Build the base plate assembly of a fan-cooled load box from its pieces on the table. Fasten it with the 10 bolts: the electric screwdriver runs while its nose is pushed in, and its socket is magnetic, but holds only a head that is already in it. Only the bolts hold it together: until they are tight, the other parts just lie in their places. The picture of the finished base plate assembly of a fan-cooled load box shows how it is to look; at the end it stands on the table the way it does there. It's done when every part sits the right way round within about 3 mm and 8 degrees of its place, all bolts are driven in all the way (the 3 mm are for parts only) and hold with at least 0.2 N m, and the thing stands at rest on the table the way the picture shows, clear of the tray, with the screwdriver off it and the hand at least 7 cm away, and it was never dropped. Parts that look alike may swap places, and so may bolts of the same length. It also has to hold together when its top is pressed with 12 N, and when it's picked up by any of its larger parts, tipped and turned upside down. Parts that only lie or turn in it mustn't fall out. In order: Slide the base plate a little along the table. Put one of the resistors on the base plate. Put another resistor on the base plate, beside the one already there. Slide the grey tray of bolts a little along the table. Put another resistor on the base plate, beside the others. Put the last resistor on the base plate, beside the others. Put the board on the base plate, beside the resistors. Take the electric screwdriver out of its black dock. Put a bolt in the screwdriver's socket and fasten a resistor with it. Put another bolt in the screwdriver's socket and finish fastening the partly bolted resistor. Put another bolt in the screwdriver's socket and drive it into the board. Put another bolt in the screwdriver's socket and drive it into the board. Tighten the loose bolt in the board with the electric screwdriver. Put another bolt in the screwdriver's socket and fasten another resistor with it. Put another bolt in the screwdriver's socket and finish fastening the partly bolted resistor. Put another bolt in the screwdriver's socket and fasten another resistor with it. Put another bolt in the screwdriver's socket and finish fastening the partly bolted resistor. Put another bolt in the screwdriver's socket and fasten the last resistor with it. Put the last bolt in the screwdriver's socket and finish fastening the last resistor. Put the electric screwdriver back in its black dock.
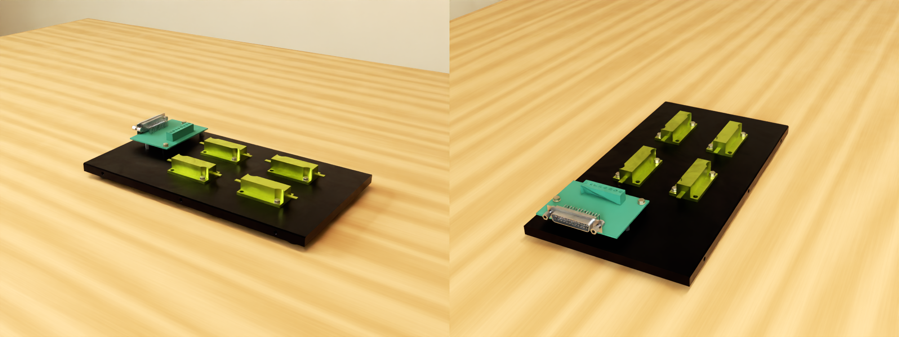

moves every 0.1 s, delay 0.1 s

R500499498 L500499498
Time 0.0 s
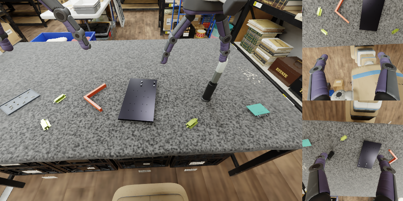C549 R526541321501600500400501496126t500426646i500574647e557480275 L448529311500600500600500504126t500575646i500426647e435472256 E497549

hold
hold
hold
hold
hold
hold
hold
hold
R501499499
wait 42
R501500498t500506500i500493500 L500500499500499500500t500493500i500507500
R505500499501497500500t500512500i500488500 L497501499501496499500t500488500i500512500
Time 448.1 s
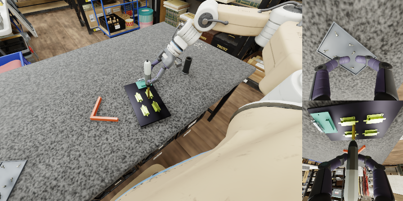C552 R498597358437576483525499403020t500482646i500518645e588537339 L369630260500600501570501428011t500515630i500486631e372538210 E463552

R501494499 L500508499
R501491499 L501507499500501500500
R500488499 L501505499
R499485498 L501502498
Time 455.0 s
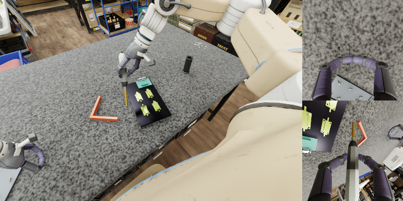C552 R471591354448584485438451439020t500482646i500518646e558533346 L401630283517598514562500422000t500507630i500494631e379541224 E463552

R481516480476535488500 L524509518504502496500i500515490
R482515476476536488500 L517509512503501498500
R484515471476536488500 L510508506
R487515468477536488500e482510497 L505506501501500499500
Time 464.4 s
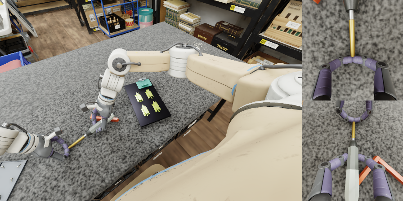C552 R442624312456584468441500581020t500482645i500519646e526561336 L413637292524595519560501420000t500507630i500494630e383552230 E463552

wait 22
Rt500534480
hold
hold
hold
hold
R501498499
hold
hold
hold
hold
hold
hold
hold
Lt500499500i500505497
Li500502499
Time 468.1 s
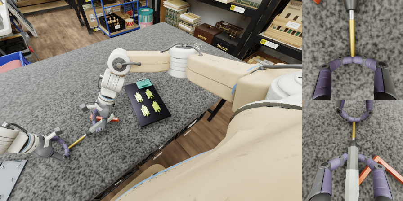C552 R442624312456584468441500581020t500482645i500519646e526561336 L413637292524595519560501420000t500507630i500494630e383552230 E463552

L502499499t500501500i500499500
R502497500 L501495498t500503500i500497500
R504495501 L499491497500501501500t500501500i500499500
R506492503 L496488496501505502500t500502500i500497500
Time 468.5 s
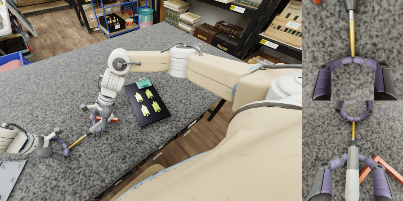C552 R442624312456584468441500581020t500482645i500519646e526561336 L413636292524595518560501420000t500509630i500493630e383552229 E463552

R509487505t500533481 L494486494502510502500t500504500i500495500
R512481509500499500500 L492486491503517504500
R515476515502497501500 L490487489504525506500
R516471523505493503500 L489491486506534508500
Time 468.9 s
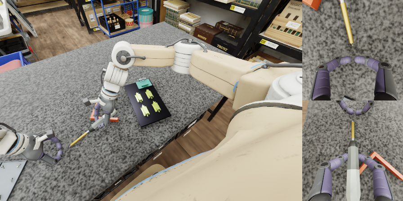C552 R446618315456584468440500580020t500483645i500519646e530559339 L410631289523596518543506410008t500513630i500488630e381548227 E463552

R517470530508488504500 L487496485507541510500
R516472537511483505500e511468510 L486498485507545511500e496486496
R515475543515478507500 L486499484506548511500
R516477548519473509500e509467506 L486498484506549511500
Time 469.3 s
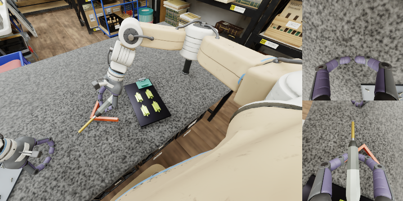C552 R452607329457585471426485565020t500482645i500519646e536548343 L405629283518597515482518403009t500513630i500488630e378542224 E463552

R516480549521469510500 L486498484505548510500
R516481549523467511500 L487498484505548510500
R516481548525465512500 L486498485504549509500
R517479544526464512500 L486498485503548509500
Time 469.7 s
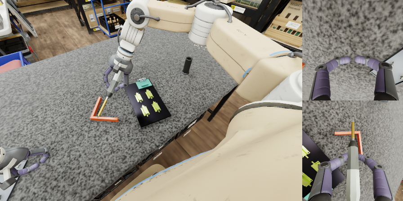C552 R459600350455587478411458518020t500482645i500519646e541537345 L399629277513598512421517441009t500513630i500488630e377538220 E463552

R520479542527463512500 L486498485503549509500e499487498
R523478537527462513500 L486498484502550508500
R525478531526463513500 L487497484502549507500
R529479527526463512500 L486498484502549507500
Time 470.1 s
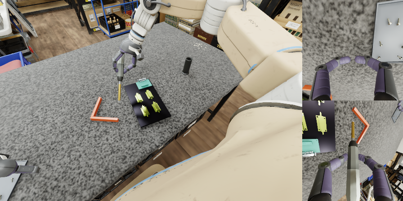C552 R468592368449585485428449453020t500482645i500519646e547529345 L392630270508599508401507509009t500513630i500488630e376533218 E463552

R532479525527463512500 L485498484501549507500
R536481522527463513500 L485498483500549506500
R539485519526463513500 L486497484500549506500
R539492517524466511500 L486497484500550505500e497500491
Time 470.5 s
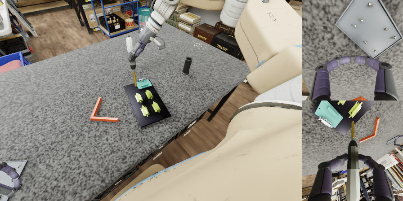C552 R482584379441580487476468408020t500482645i500519646e559524345 L385629263504600506432498573009t500513630i500488630e374529214 E463552

R536499514521471509500 L486497483499549504500
R530505510517476508500i500454470 L484499482499550504500e497503490
R522509505512483506500 L485499484499548503500
R514511502507490503500 L486500485499545503500e498504492
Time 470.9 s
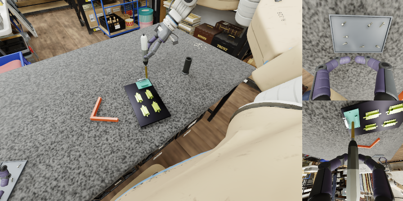C552 R496585385436576485517495402020t500483645i500519646e567523344 L378629256501600504498496600009t500513630i500488630e373529209 E463552

R507510500503496501500 L488501487499540502500e498507493
R503507499 L491503489499533502500
R501503498 L493503492499524501500
L496502495499514501500
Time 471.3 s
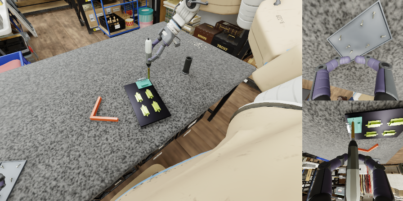C552 R499589386436575484524499403020t500483645i500519646e569525344 L373629251499600502550499586009t500513630i500488630e372529205 E463552

L499501498500507501500
L500501499
hold
hold
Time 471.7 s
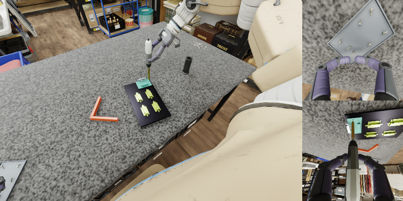C552 R499590385436575484524499403020t500483645i500519646e569525344 L372630251498600502559499581009t500513630i500488630e372529205 E463552

hold
hold
hold
hold
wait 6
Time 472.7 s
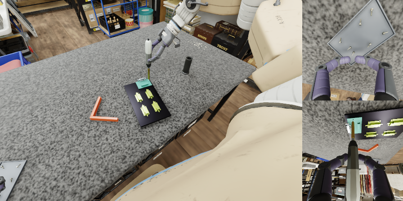C552 R499589385436575484524499403020t500483645i500519646e569525344 L372630251498600502558499581009t500513630i500488630e372530205 E463552

Rt500533482
hold
hold
hold
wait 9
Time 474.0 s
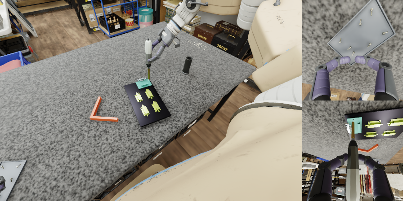C552 R499589385436575484524499403020t500483645i500519646e569525344 L372630251498600502558499581009t500513630i500488630e372530205 E463552

hold
hold
Ri500454469
hold
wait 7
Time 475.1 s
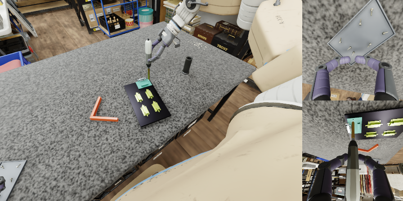C552 R499589385436575484524499403020t500482645i500519646e569525344 L372630251498600502558499581009t500513630i500488630e372530205 E463552

hold
hold
hold
hold
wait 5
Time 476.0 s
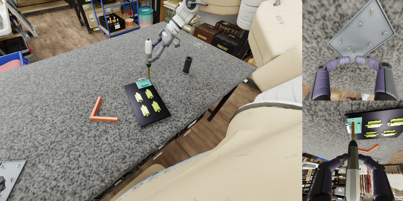C552 R499589385436575484524499403020t500482645i500519646e569525344 L372630251498600502558499581009t500513630i500488630e372530205 E463552

hold
hold
hold
hold
hold
hold
hold
Rt500532482
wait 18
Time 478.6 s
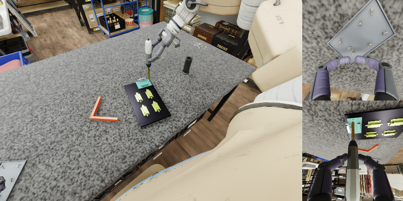C552 R499589385436575484524499403020t500482645i500519646e569525344 L372630251498600502558499581009t500513630i500488630e372530205 E463552

hold
hold
hold
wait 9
Ri500454468
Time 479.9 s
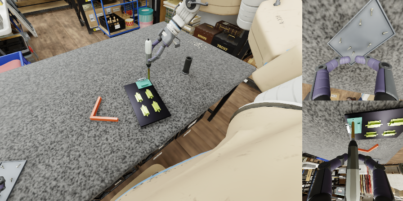C552 R499589385436575484524499403020t500482645i500519646e569525344 L372630251498600502558499581009t500513630i500488630e372530205 E463552

hold
hold
hold
hold
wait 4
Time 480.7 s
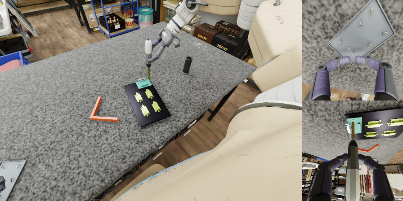C552 R499589385436575484524499403020t500482645i500519646e569525344 L372630251498600502558499581009t500513630i500488630e372530205 E463552

hold
hold
hold
hold
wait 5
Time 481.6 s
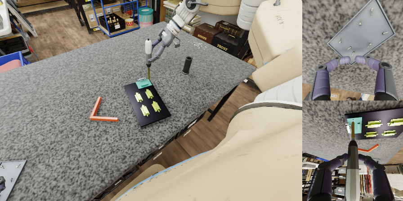C552 R499589385436575484524499403020t500482645i500519646e569525344 L372630251498600502558499581009t500513630i500488630e372530205 E463552

hold
Rt500532483
hold
hold
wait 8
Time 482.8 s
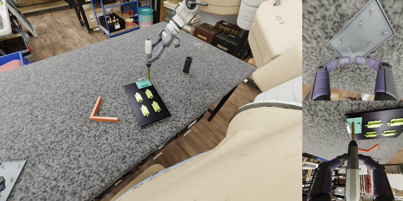C552 R499589385436575484524499403020t500482645i500519646e569525344 L372630251498600502558499581009t500513630i500488630e372530205 E463552

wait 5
R501498498
hold
R501499498
R501500498
R501501499
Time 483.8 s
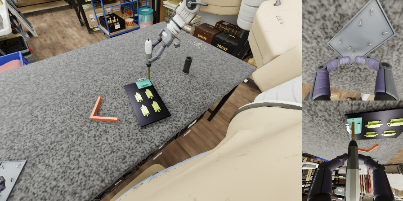C552 R499590385436575484523499403020t500482645i500519646e569525344 L372630251498600502558499581009t500513630i500488630e372530205 E463552

R500501499
R500501498
hold
R501500498
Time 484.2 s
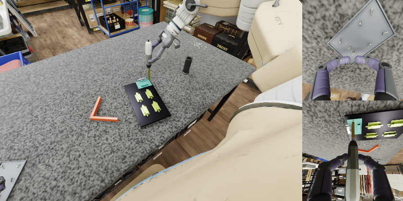C552 R499591385436575484524499403020t500482645i500519646e569526344 L372630251499600502558499581009t500513630i500488630e372530205 E463552

hold
R500500499
R500500499
R500500499
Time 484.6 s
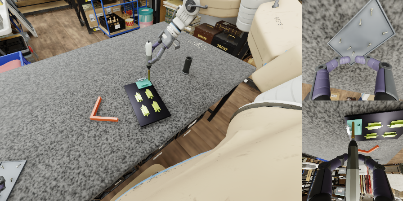C552 R499592386436575484523499403020t500482645i500519646e569527344 L372630251498600502558499581009t500513630i500488630e372530205 E463552

R500500499
R500501498
R500500498
hold
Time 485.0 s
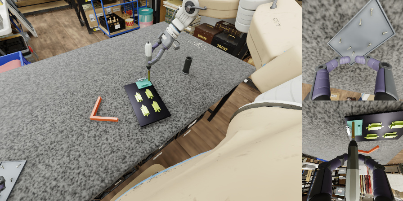C552 R499593386436575484524499403020t500482645i500519646e569527344 L372630251498600502558499581009t500513630i500488630e372530205 E463552

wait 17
R500498499
hold
hold
R501498498
hold
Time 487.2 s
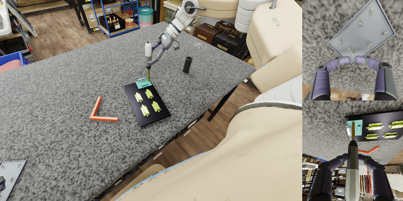C552 R499593386436575484524499403020t500482645i500519646e569527345 L372630251499600502558499581009t500513630i500488630e372530205 E463552

hold
hold
hold
hold
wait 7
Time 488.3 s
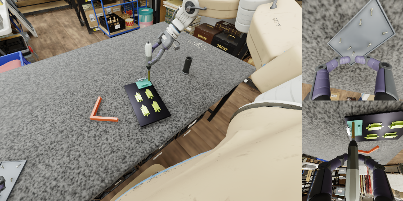C552 R499593386436575484524499403020t500482645i500519646e569527344 L372630251499600502558499581009t500513630i500488630e372530205 E463552

hold
hold
hold
hold
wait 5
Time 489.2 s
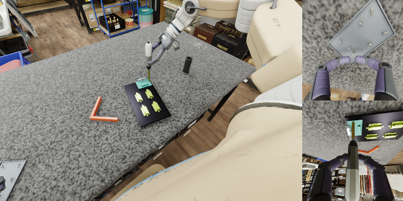C552 R499593386436575484524499403020t500482645i500519646e569527344 L372630251499600502558499581009t500513630i500488630e372530205 E463552

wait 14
Ri500454467
hold
hold
Ri500454468
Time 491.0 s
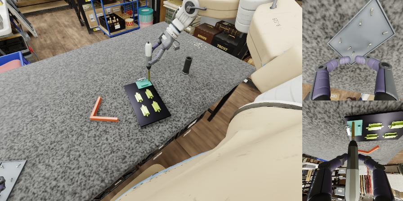C552 R499593386436575484524499403020t500482645i500519646e569527344 L372630251499600502558499581009t500513630i500488630e372530205 E463552

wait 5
R500498498
hold
R500500498
R500501498
R501503498
R501503499
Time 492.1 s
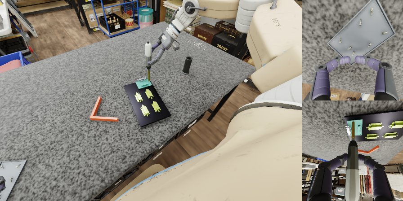C552 R499593386436575484524500403020t500482645i500519646e569527345 L372630251498600502558499581009t500513630i500488630e372530205 E463552

hold
R500502498
R501503498
hold
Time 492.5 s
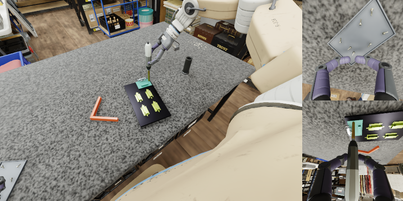C552 R499594386436575484524500403020t500482645i500519646e569528345 L372630251499600502558499581009t500513630i500488630e372530205 E463552

hold
R501503499
hold
hold
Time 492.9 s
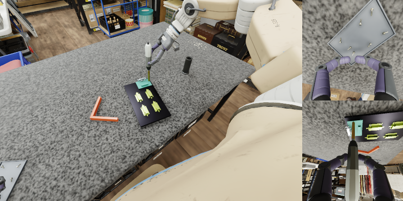C552 R499594386436575484524500403020t500482645i500518646e569528345 L372630251499600502558499581009t500513630i500488630e372530205 E463552

hold
R501502498
hold
hold
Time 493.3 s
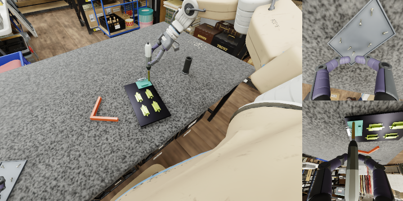C552 R499594386436575484524500403020t500482645i500518645e569528345 L372630251499600502558499581009t500513630i500488630e372530205 E463552

Re493507502
hold
hold
L501500499
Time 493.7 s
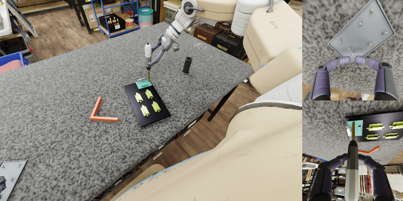C552 R499595386436575484524500403020t500482645i500518645e568530345 L372631251499600502558499581009t500513630i500488630e372530205 E463552

R501500498 L500502499500499500500e500507501
R501497498 L500505499500498500500
R500495498 L500507499
R499490498 L501506499500499500500e500509502
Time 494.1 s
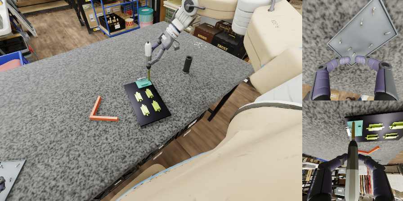C552 R499592386436575484524500403020t500482645i500518646e568529345 L372630251499600501557500582009t500513630i500488630e372530205 E463552

R500485499e494490500 L501506498500499500500
R501484498 L501503498e500505502
R499486498
R501495498
